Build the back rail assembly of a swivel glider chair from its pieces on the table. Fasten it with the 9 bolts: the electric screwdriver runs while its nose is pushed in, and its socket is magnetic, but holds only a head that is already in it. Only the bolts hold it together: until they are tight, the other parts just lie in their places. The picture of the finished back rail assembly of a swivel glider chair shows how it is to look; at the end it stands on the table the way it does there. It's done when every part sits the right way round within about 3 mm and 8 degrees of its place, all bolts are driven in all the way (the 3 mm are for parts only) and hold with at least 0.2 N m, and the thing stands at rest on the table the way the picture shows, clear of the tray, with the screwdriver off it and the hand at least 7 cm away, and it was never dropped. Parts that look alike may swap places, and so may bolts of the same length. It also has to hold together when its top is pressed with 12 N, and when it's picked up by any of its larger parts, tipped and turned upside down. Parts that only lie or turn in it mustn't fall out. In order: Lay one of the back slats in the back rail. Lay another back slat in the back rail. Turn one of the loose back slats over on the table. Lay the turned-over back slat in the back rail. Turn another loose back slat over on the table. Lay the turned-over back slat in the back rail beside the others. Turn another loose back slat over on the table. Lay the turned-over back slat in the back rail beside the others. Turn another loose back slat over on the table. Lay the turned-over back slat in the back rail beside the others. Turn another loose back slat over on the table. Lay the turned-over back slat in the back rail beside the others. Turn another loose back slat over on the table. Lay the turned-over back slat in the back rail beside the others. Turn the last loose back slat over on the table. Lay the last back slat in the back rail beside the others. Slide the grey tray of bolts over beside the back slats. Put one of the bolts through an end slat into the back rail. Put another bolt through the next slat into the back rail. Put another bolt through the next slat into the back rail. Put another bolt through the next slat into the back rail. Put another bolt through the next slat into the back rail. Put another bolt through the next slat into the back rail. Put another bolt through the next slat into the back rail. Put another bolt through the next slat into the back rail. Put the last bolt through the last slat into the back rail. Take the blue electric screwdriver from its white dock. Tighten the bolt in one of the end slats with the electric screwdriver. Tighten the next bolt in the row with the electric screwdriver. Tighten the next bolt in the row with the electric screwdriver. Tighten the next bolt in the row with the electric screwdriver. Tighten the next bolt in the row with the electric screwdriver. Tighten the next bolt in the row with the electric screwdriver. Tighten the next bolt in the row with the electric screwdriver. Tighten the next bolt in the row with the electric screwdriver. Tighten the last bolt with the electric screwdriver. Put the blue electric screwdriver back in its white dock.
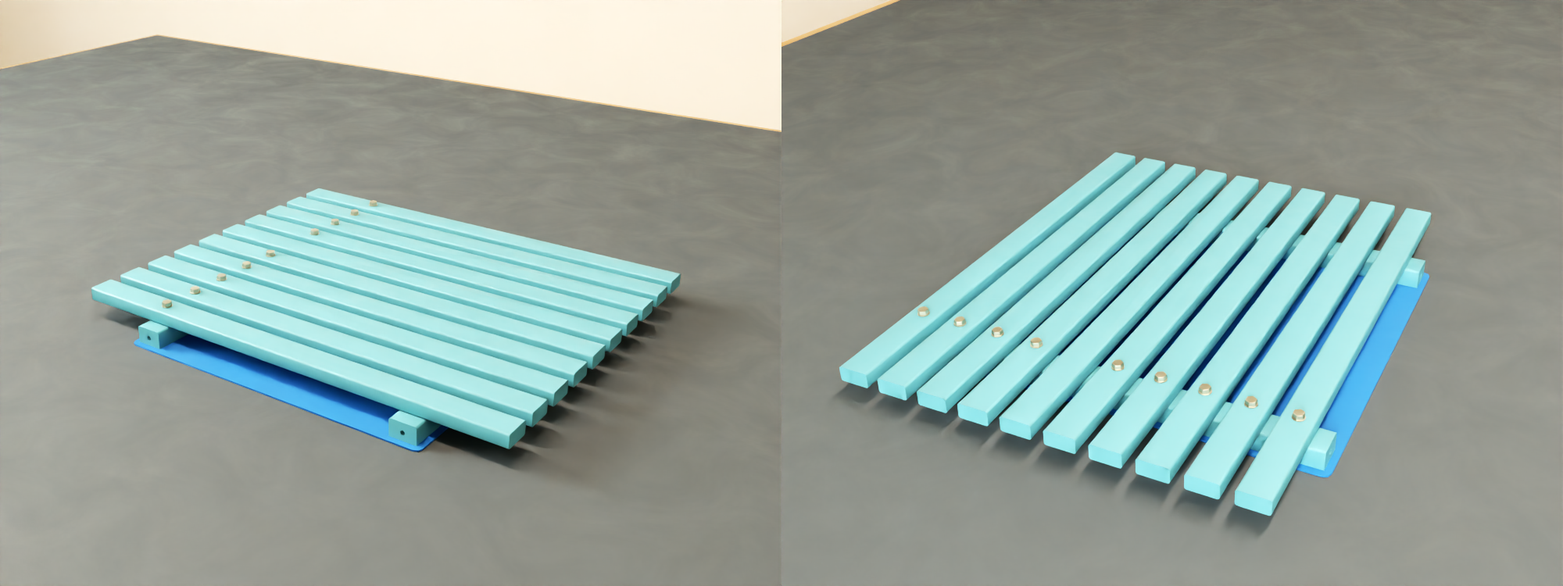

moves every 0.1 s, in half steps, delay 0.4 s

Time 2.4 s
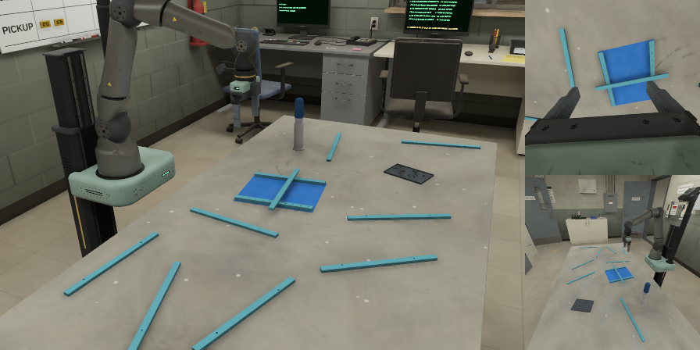C525 R488618598500600500544500590110e402537614

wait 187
R500500500500500500460
R503510486500500500460
R507528467500502500460
R513544448500502500480
R516556434500502500500
R518562426500504500500
R518564423500504500500
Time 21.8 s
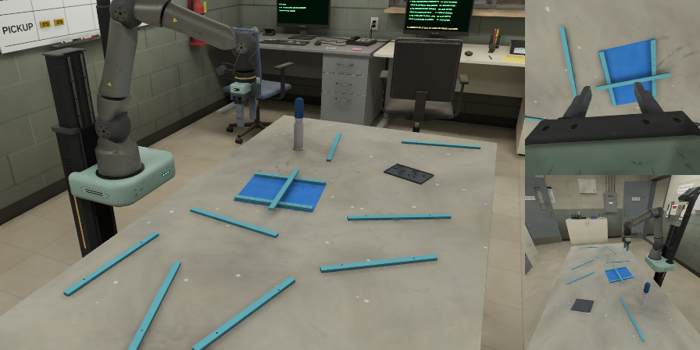C525 R488620596500600500544500590058e402537614

R518564426500504500500
R517562424499504498500
R517562424499504498500
R517562424
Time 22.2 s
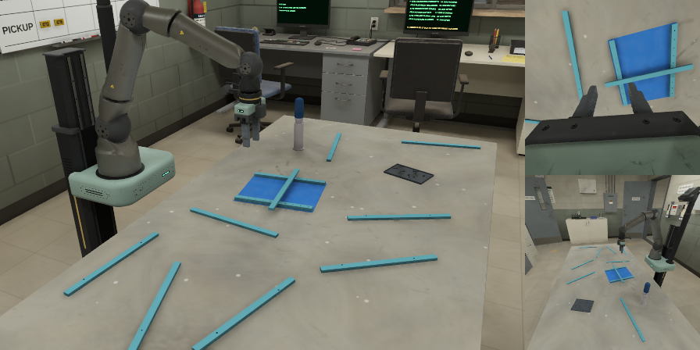C525 R492633581500600500546500589050e411540608

R517562424500504500500
R517562424
R518564426499504498500
R516562427
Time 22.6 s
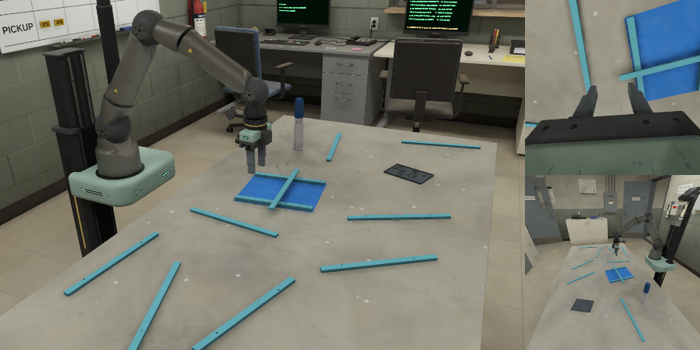C525 R496647564500600500549500587050e421547599

R515554435500502500500
R512544446500502500500
R509528467
R503510486
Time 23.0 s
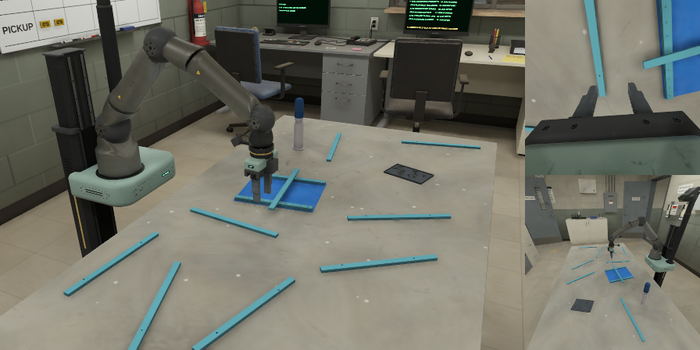C525 R500661547500600501551500586050e430557588

hold
hold
hold
hold
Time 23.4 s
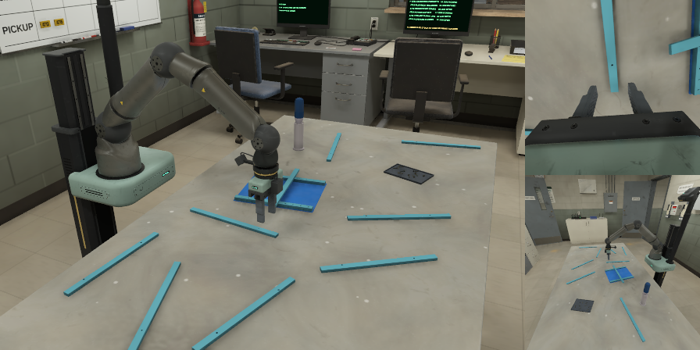C525 R502669537500600501552499585050e436566580

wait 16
R492508506
R481518515
R468526524
R458532530
R460534527
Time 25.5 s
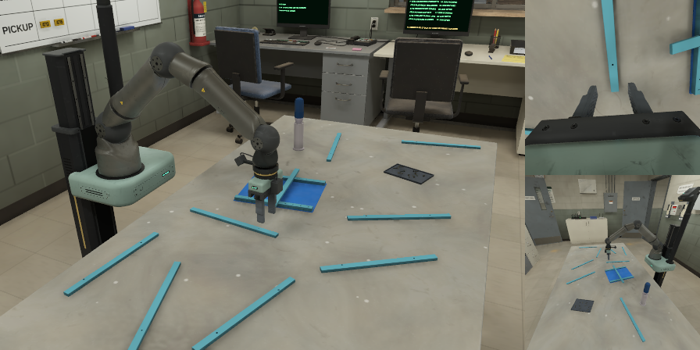C525 R502669537500600501552500585050e436566580

R470534520
R482530512500502500500
R493526504
R500518500
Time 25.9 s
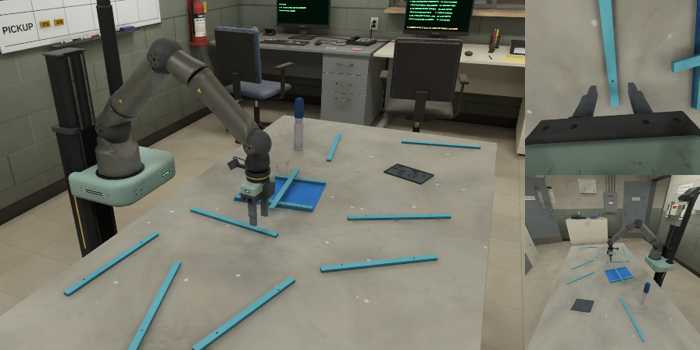C525 R495675542500600500552500585050e434563582

R500510500
R500504500
hold
R500500500500500500461
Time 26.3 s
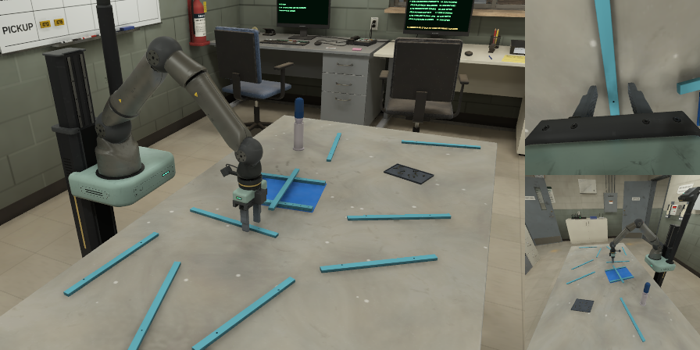C525 R491682545500600500553500585050e434563582

R500500500
hold
hold
hold
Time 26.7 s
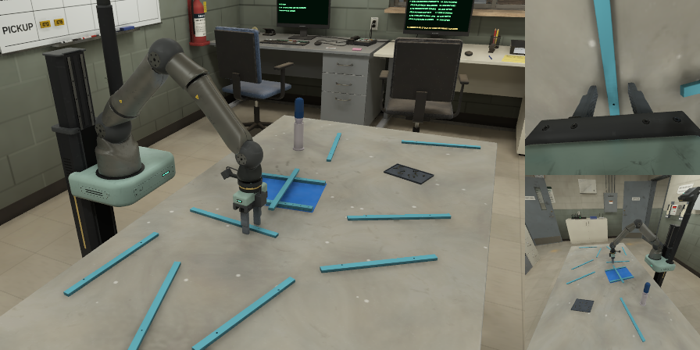C525 R491683545500600500553500585050e434564581

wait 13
R500488500
R501468502500498500500
R507456514500490500500
R519456533500476500500
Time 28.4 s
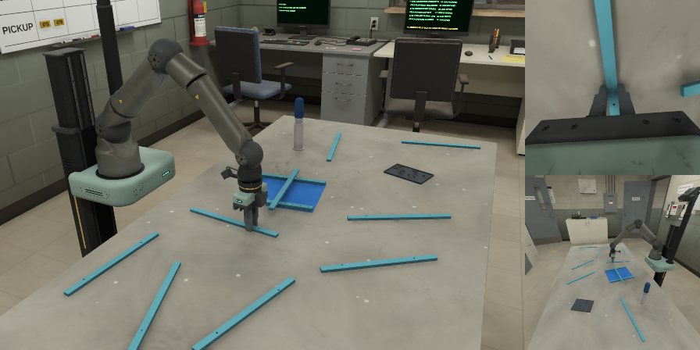C525 R491683545500600500553500585017e434564581

R527466547498468501500
R529474551500466500500
R530484552500466500500
R532488551500466500500
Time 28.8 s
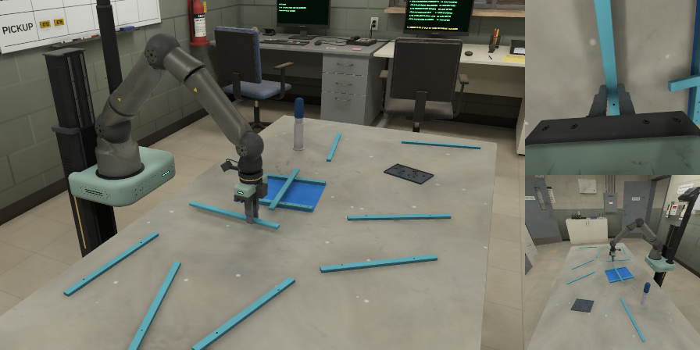C525 R492676547500600500547500588017e432561583

R532492551500464500500
R530496549500464500500
R530498549500466500500
R530498552502466499500
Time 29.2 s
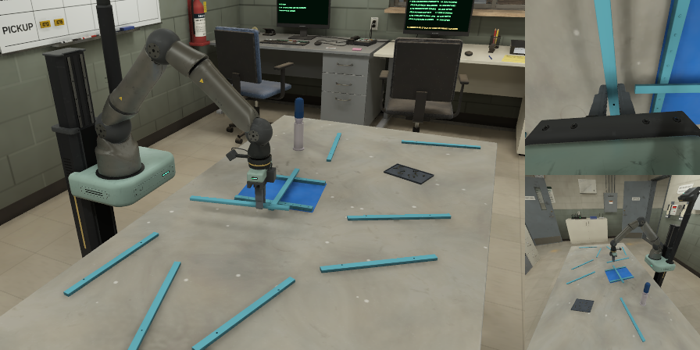C525 R499671558500600500523500597017e432558588

R530498552500464500500
R530498549500464500500
R532498551500466500500
R532498551500466500500
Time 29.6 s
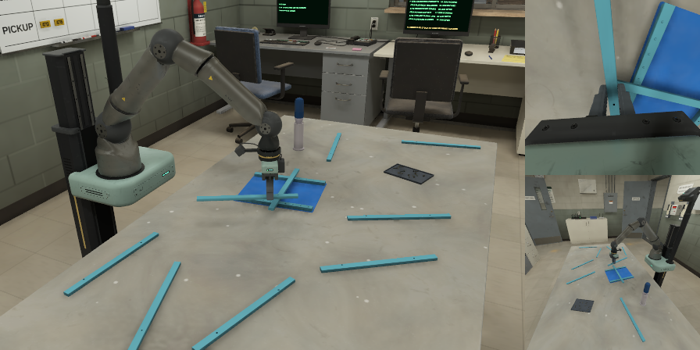C525 R506670570501600500495500600017e434559591

R532500551500464500500
R530502549500464500500
R530502549502466499500
R529502551502466499500
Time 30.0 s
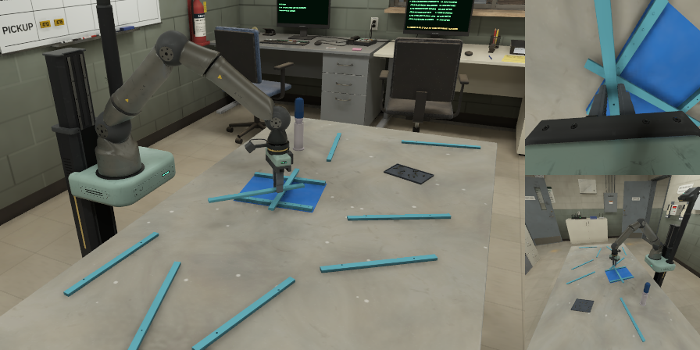C525 R513669581501600500468500595017e437561593

R529504551500466500500
R529506551500466500500
R529504551500464500500
R529504551500464500500
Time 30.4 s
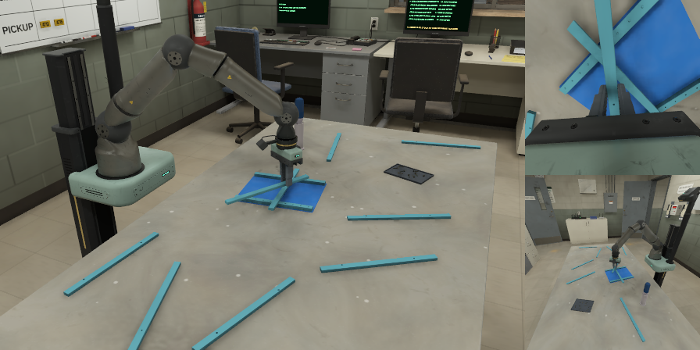C525 R520670592501600501443500582017e441564596

R529506551499466498500
R528508549500468500500
R525506541500472500500
R518506531500478500500
